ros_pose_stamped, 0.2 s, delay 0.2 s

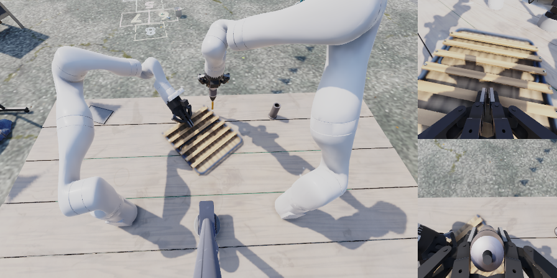R 565 -49 222, 43 0 -90, -1 -100 0, 37. L 478 74 48, -53 -53 -66, -75 65 8, 6. Camera -92 -3 811, 52 -2 -85, -4 -100 0
right_pose: {position: {x: 0.5647, y: -0.0494, z: 0.2215}, orientation: {x: 0.975, y: -0.005, z: 0.222, w: 0.001}}
right_gripper: {position: 0.0375}
left_pose: {position: {x: 0.4778, y: 0.0743, z: 0.0484}, orientation: {x: 0.394, y: -0.822, z: 0.138, w: 0.388}}
left_gripper: {position: 0.0061}

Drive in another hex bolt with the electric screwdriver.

right_pose: {position: {x: 0.5633, y: -0.0488, z: 0.2108}, orientation: {x: 0.975, y: -0.004, z: 0.222, w: 0.001}}
right_gripper: {position: 0.0278}
left_pose: {position: {x: 0.4781, y: 0.0758, z: 0.0427}, orientation: {x: 0.397, y: -0.822, z: 0.134, w: 0.385}}
left_gripper: {position: 0.0084}
